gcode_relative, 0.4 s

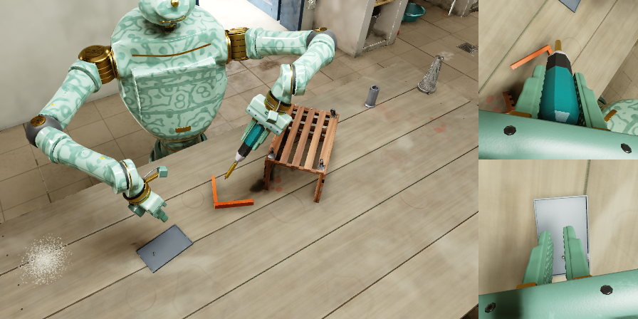R 583 -141 123, -1 33 -94, 82 54 18, 13. L 546 139 311, -1 -49 -87, -71 -61 35, 29. Base. Camera 1276 -119 1038, -66 21 -72, 29 96 1

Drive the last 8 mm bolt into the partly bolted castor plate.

T1 G91 G1 X38.7 Y-34.3 Z-49.8 A-14.7 B-1.7 C28.9 S14.1
T2 G91 G1 X6.9 Y90.0 Z15.9 A11.9 B-0.2 C-0.2 S0.1
